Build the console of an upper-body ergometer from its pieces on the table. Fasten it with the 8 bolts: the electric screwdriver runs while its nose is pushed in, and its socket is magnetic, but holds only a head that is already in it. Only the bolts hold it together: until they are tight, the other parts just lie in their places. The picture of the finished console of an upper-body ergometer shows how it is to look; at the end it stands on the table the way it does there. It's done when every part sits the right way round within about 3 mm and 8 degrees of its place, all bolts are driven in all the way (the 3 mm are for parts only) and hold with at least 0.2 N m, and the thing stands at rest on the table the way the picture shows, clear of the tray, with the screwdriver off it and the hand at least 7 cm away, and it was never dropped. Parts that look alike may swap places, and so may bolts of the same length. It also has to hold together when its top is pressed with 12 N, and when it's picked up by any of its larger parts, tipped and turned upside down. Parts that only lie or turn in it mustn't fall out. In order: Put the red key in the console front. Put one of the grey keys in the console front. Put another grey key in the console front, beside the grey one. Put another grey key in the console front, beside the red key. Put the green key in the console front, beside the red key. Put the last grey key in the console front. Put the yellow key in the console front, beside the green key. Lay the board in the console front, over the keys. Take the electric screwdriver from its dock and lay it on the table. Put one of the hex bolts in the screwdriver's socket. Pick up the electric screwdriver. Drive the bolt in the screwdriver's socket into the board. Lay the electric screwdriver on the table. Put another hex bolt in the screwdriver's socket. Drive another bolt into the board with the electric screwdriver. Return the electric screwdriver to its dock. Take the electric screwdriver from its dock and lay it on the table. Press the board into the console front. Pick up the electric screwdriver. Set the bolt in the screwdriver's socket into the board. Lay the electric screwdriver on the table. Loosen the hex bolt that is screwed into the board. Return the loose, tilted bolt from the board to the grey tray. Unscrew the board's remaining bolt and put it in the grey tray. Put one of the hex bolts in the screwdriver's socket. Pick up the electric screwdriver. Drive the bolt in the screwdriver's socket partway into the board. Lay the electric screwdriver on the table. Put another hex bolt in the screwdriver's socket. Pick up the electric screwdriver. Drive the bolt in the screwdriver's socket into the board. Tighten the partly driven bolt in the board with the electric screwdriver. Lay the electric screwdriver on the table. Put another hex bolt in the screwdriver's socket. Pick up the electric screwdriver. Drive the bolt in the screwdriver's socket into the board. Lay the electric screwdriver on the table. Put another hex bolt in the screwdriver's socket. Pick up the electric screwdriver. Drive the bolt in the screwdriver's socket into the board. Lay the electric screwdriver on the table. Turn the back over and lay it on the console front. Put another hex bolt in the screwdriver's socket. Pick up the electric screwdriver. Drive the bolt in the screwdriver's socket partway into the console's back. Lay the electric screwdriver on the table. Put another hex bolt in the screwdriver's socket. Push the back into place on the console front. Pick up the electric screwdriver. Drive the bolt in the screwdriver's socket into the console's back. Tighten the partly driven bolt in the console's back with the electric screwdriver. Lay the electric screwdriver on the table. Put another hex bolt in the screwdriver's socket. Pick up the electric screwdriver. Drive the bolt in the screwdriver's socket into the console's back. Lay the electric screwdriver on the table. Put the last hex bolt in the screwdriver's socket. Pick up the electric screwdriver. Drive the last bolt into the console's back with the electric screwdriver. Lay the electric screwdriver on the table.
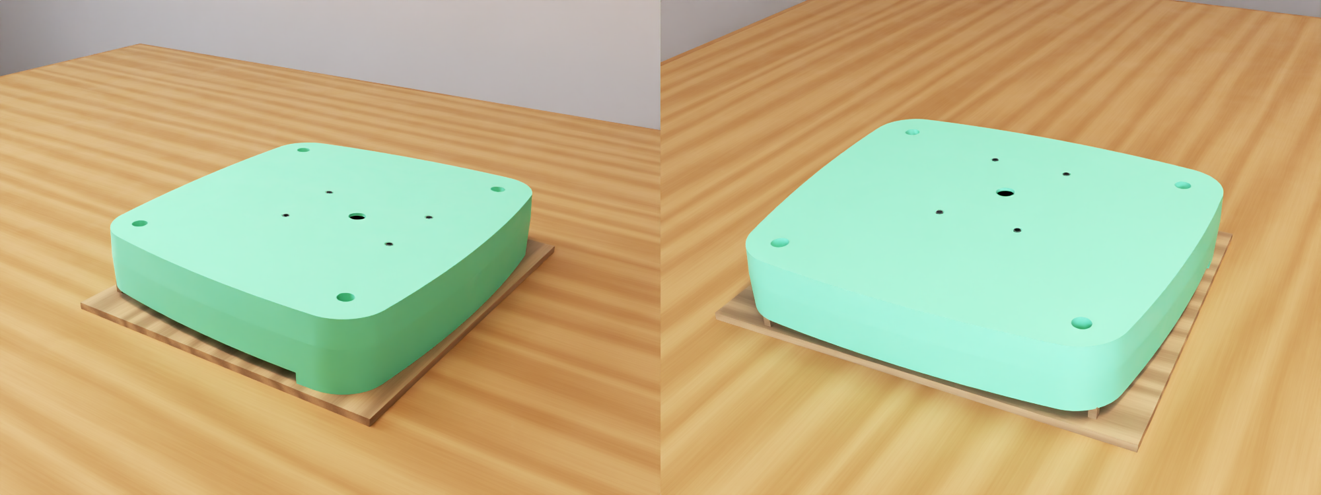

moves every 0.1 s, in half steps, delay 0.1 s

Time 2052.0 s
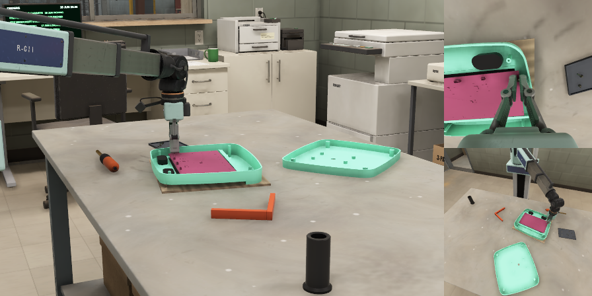C513 R463608695499600501475499597005e451545676

R500500500498380501500
R500502500498380501500
R500502500498380501500
R502502499498380501500
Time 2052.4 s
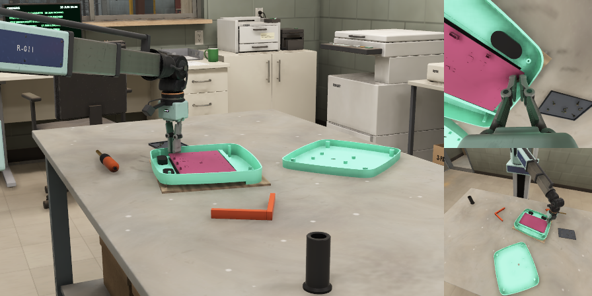C513 R464608695498600500417499556005e451545676

R502500499498380501500
R502500499498380501500
R500500500498380501500
R500502500498380501500
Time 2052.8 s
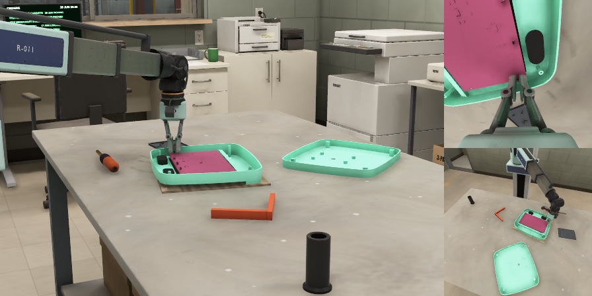C513 R464608696499600499401498488005e451545676

R500502500498380501500
R500502500498380501500
R500502500498380501500
R500502500498380501500
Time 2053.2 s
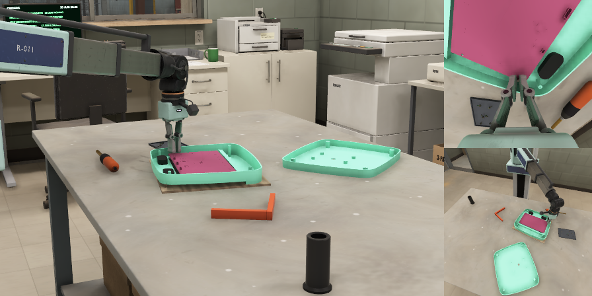C513 R465608697499600498433498425005e451545676

R500502500500382500500
R500502500500382500500
R500502500500380500500
R500500500498380501500
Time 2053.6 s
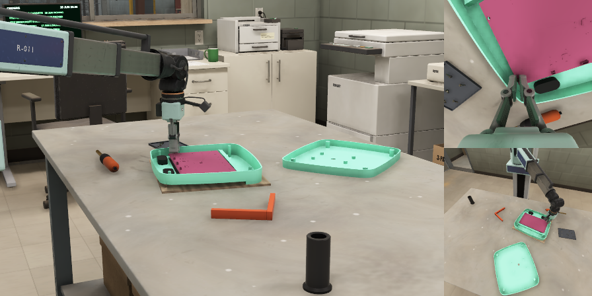C513 R464608697501600499498499400005e451545676

R500500500498402501500
R500500500500440500500
R500500500500474500500
hold
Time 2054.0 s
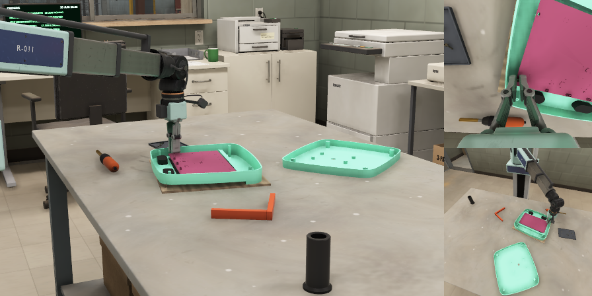C513 R463608698501600499552499415005e451545676

hold
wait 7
R500498500
hold
hold
